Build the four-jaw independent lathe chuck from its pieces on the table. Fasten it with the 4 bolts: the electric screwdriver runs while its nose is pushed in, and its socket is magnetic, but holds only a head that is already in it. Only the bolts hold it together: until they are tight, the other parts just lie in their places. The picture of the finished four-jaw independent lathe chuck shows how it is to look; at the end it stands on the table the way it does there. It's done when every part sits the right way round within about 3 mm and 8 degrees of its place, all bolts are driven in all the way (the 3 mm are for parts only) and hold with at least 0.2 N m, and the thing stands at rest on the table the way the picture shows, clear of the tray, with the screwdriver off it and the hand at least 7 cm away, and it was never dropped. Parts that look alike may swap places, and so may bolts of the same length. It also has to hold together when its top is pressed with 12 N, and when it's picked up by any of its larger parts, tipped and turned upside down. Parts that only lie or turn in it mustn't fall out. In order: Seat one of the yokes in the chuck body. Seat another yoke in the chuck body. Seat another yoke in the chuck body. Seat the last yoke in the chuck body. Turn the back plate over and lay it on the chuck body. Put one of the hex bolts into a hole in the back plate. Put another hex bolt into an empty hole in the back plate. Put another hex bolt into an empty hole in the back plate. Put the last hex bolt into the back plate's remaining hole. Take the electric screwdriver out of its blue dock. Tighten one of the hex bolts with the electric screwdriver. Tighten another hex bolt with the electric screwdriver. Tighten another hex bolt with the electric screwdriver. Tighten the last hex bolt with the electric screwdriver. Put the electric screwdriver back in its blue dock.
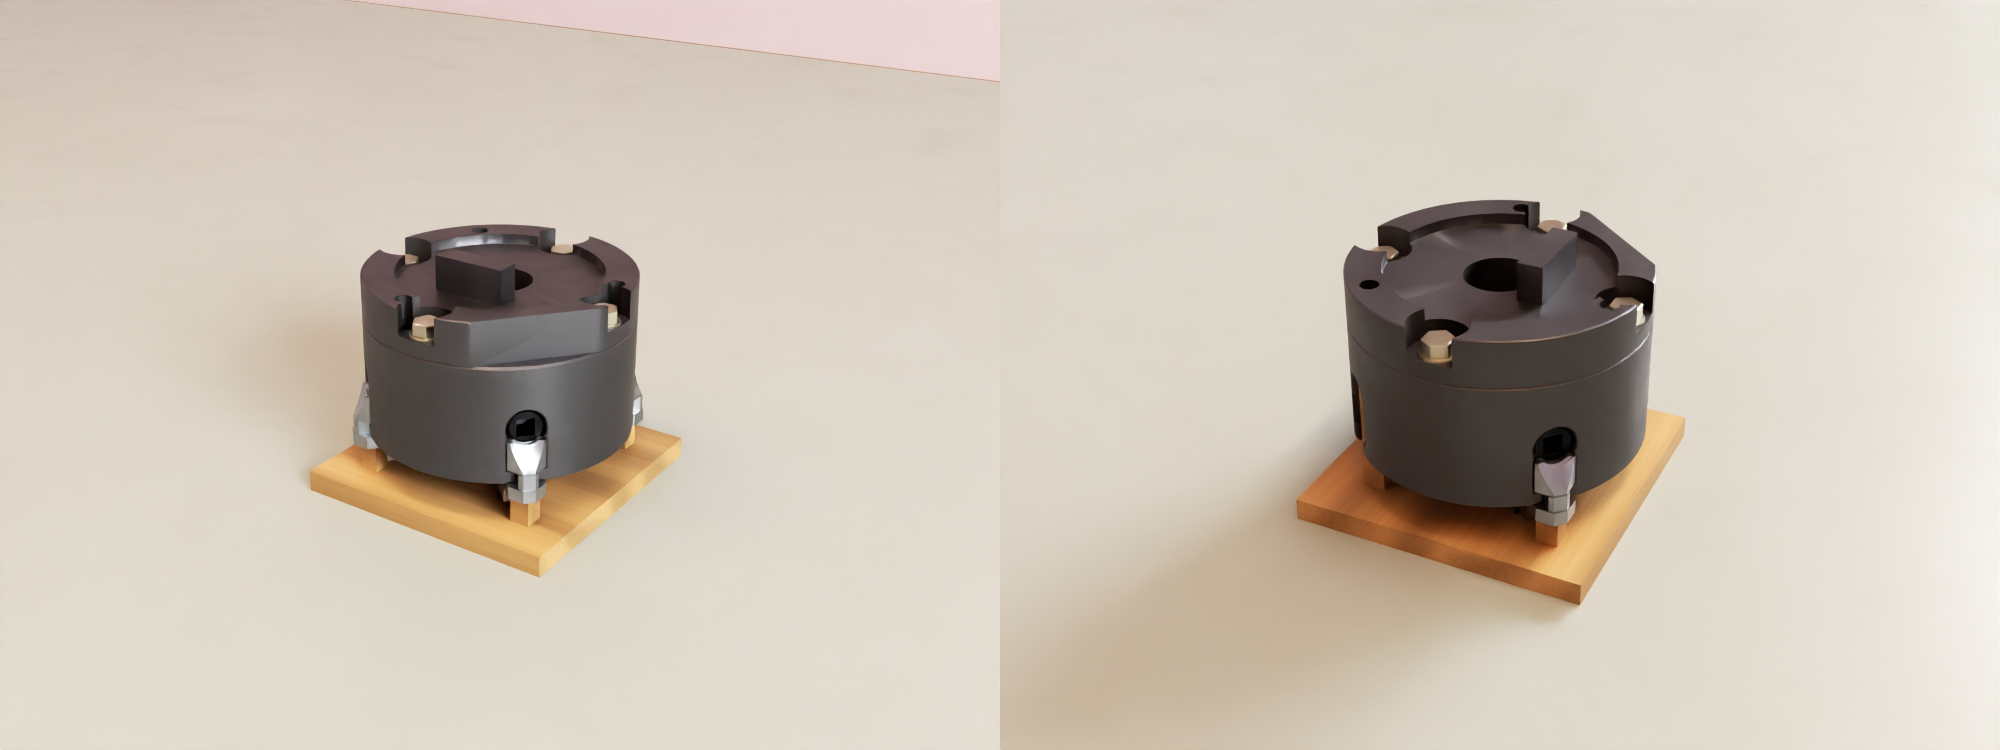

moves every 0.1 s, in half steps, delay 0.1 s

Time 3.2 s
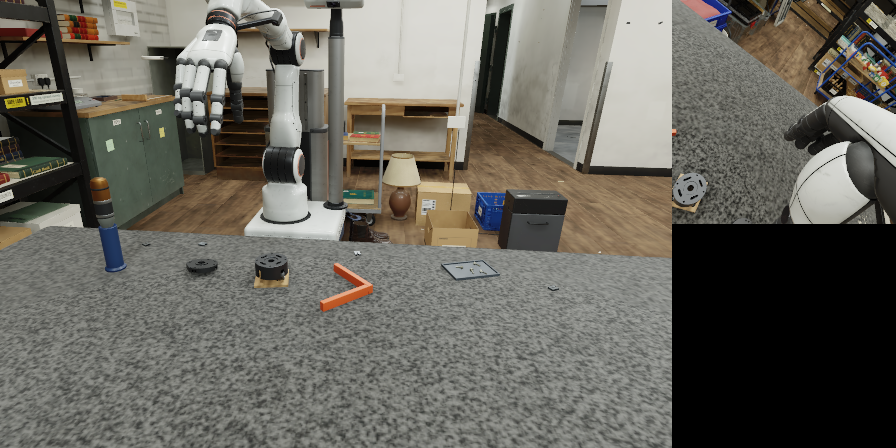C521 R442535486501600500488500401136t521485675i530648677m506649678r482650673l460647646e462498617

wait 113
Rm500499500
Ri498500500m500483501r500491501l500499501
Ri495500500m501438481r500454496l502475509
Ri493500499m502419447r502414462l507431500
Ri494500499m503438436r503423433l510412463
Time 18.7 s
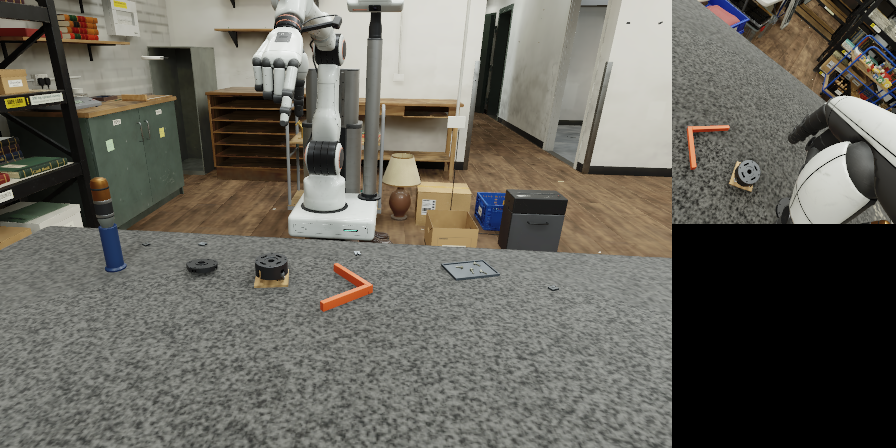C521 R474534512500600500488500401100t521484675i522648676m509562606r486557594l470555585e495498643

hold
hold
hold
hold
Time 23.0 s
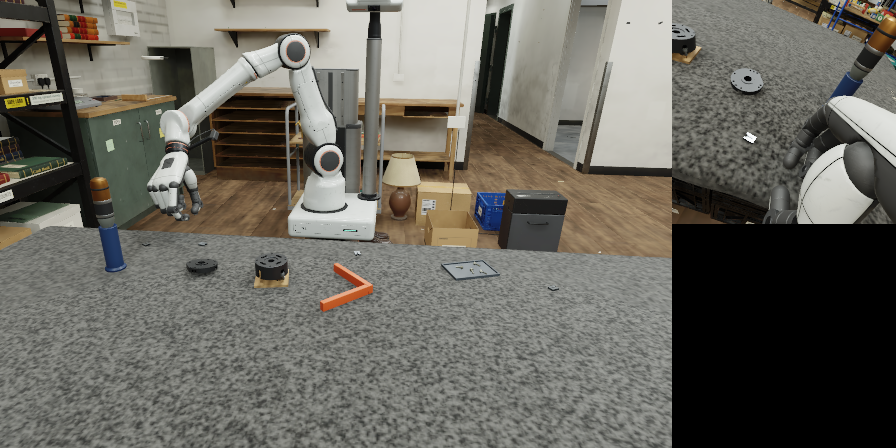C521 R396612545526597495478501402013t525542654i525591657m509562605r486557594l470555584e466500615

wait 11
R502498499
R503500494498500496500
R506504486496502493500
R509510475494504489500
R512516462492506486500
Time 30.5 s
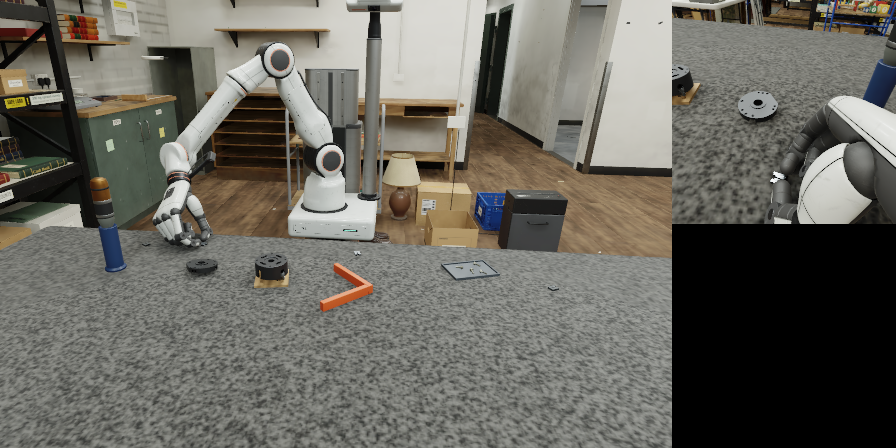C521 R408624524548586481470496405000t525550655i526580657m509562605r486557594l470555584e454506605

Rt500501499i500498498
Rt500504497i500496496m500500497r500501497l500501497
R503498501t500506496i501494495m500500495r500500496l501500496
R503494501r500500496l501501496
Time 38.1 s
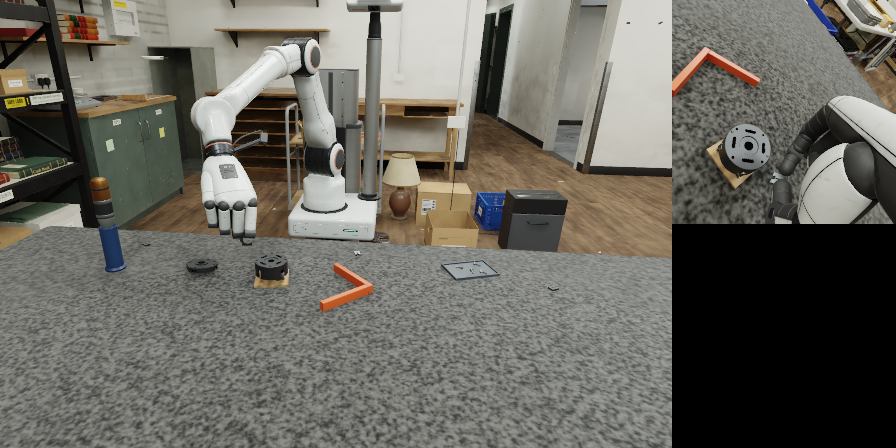C521 R448601478495599509538510408000t525550655i526580658m509564589r486561579l469560572e476503592

R515484490509522513500
R515486490508522514500
R513488491508522514500
R513488491507522512500
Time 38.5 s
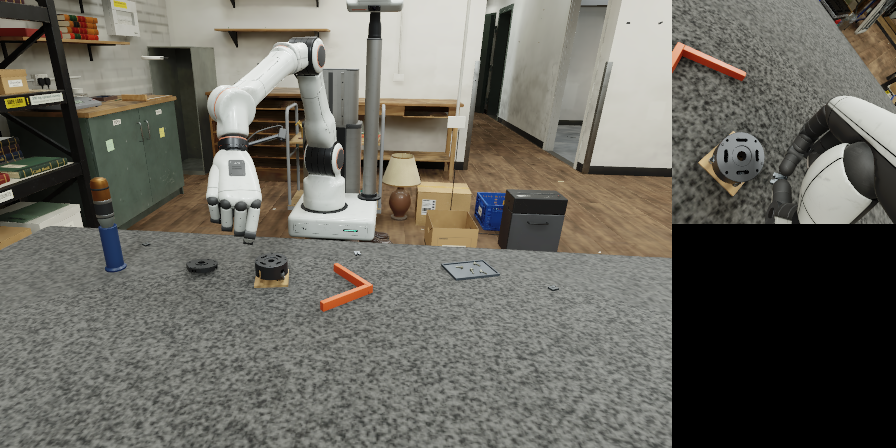C521 R450598476489598516523518404000t525550655i526580658m509564589r486561579l469560572e479503592

R516488492505522513500
R517490493506522515500
R517492493505524518500
R518496495505524518500
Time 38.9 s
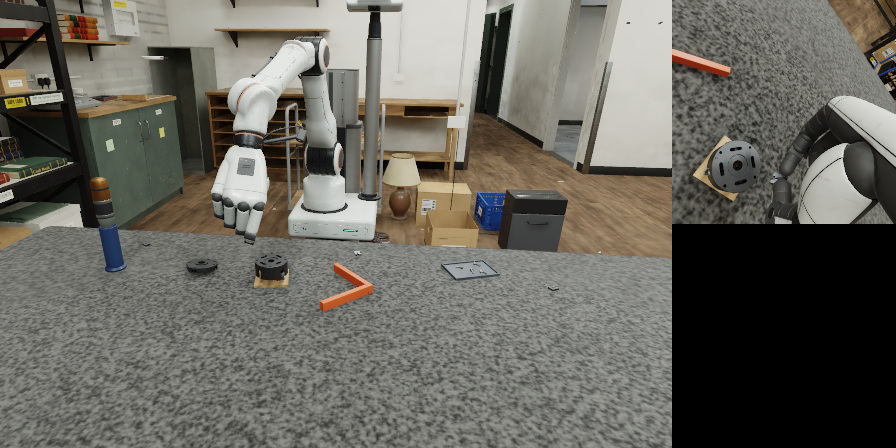C521 R453596475483595524501525403000t525550655i526580658m509564589r486561579l469560572e483503590

R520496494503526519500
R520498494502528521500
R520502496503528523500
R522508499504530525500
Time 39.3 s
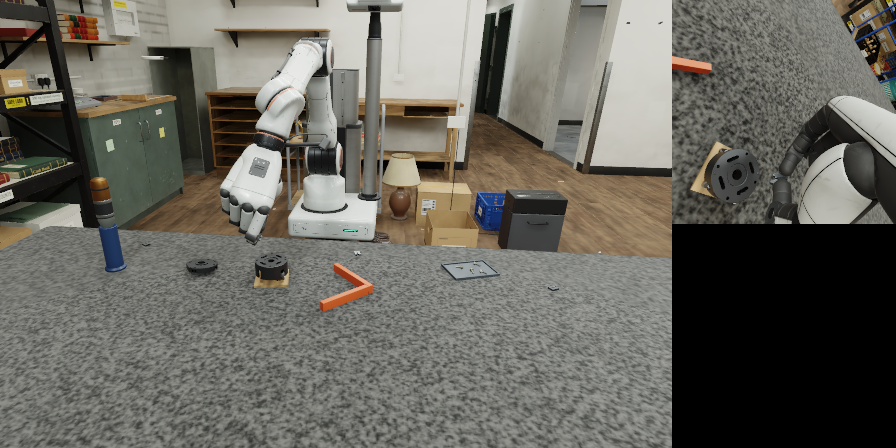C521 R457596473475592530477525406000t525550655i526580658m509564589r486561579l469560572e487504587

R522510499501532527500
R525516500498534530500
R527520504497534533500
R524524503498532530500
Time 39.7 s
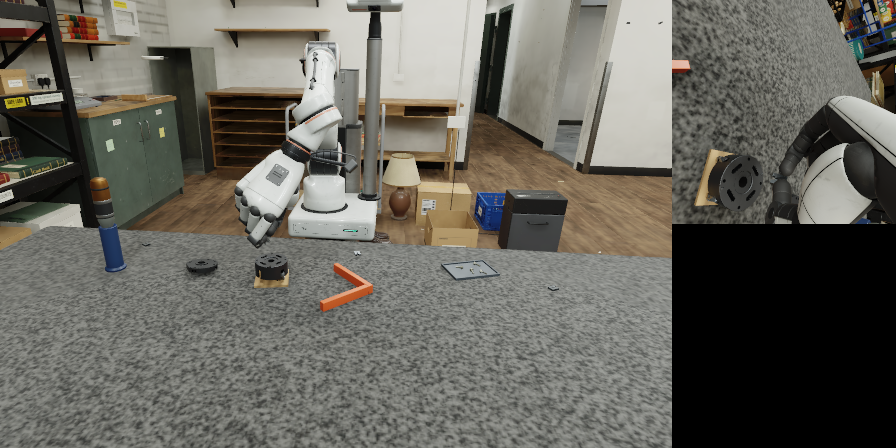C521 R461598474466587537450516415000t525550655i526580658m509564589r486561579l469560572e493508580

R520524503499526528500
R514522504498518522500
R510514506499512514500
R506506506
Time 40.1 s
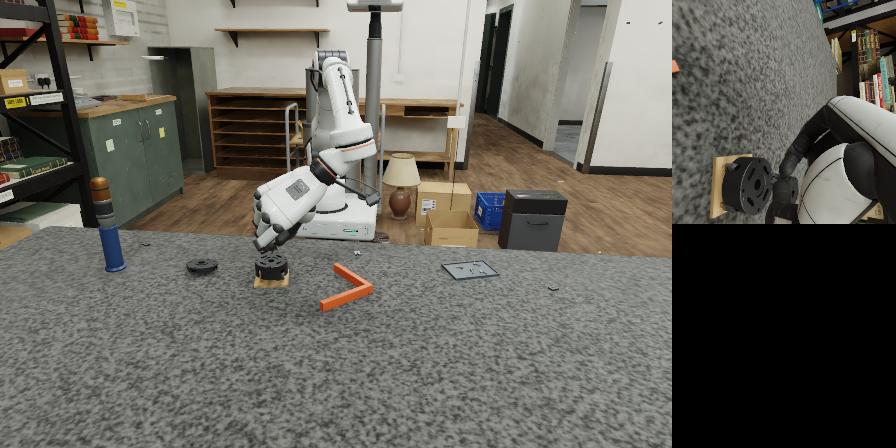C521 R465602474458581540434503425000t525550655i526580658m509564589r486561579l469560572e498513573

hold
hold
hold
hold
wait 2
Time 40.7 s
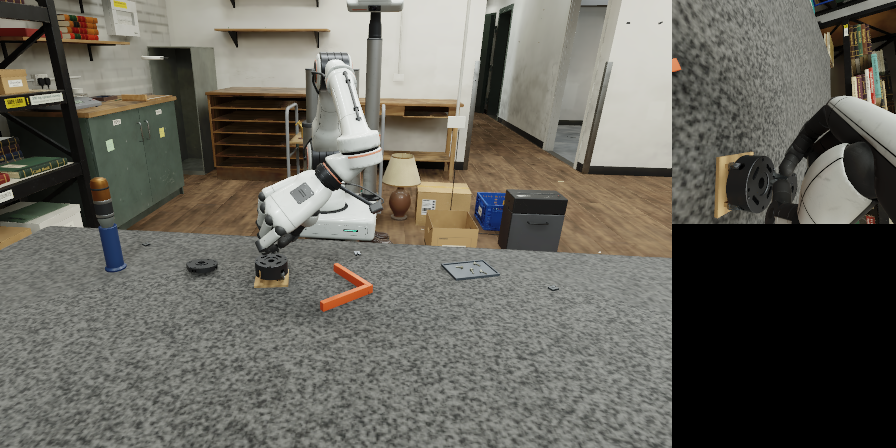C521 R465603475457580542433503426000t525550655i526580658m509564589r486561579l469560572e498513572

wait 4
R498500501502502504500
R500502500506502506500
R502504499509500509500
R504504498512500514500
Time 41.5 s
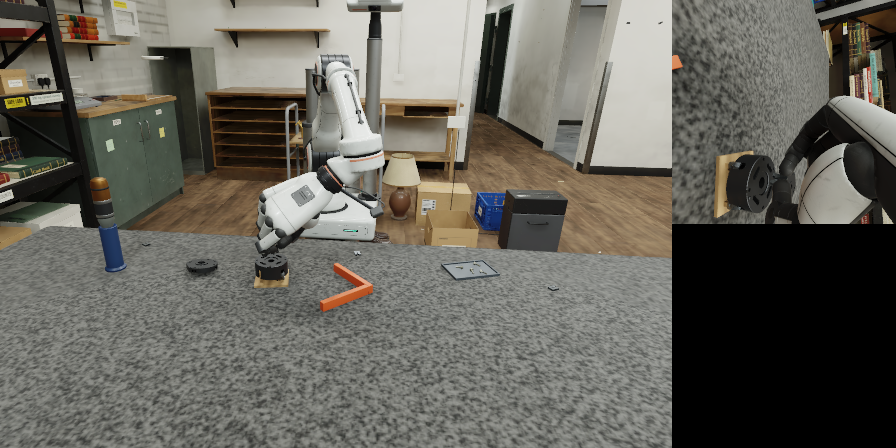C521 R465603474454577545432503426000t525550655i526580658m509564589r486561579l469560572e499515570

R504508495517498518500
R506512494519498524500
R504514495519500524500
R505514497518500522500
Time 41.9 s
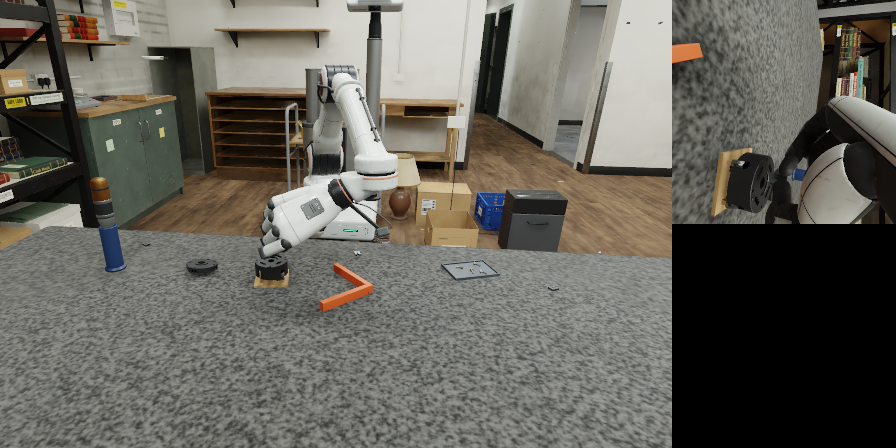C521 R466605474444565552433502426000t525550655i526580658m509564589r486561579l469560572e502521564

R502512499516500517500
R500510500511500512500
R498506501
R498506501
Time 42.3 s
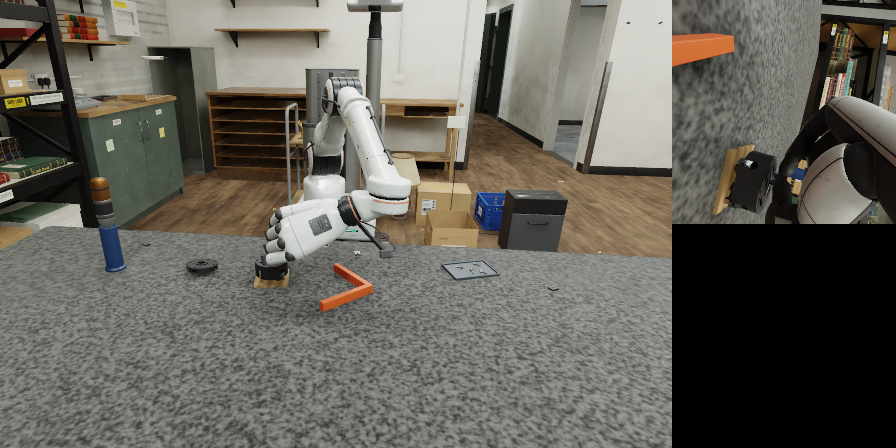C521 R466607473438552558432501426000t525550655i526580658m509564589r486561579l469560572e506529556

hold
hold
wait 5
R501500502
R501502502
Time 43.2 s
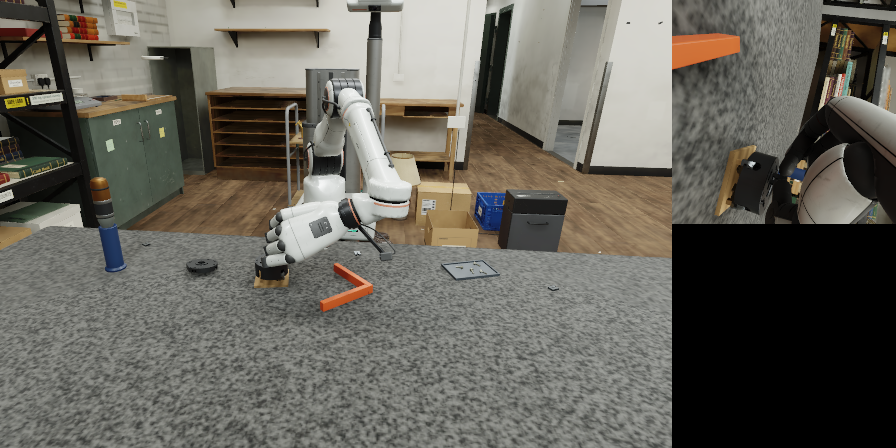C521 R466607473438553558432501426000t525550655i526580658m509564589r486561579l469560572e506529556

R499502503501500502500
R496502502
R496502502
R499498503t501506497
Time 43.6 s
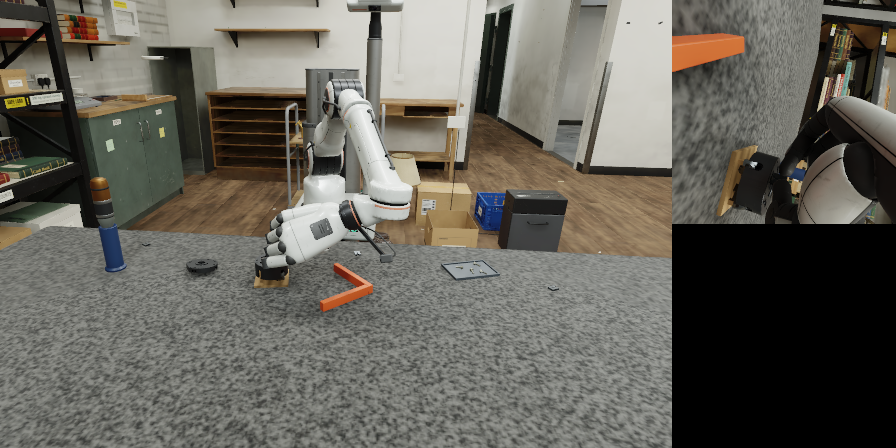C521 R466608473437552558432501426000t524550655i526580658m509564589r486561579l469560572e506530556

R499498503
hold
hold
hold
